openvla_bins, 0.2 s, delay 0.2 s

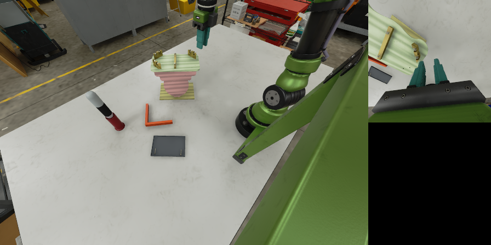R 82 -358 557, 0 51 86, 66 -64 38, 24. Camera 1291, 0 -51 -86

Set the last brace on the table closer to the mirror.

163 128 136 128 123 117 66
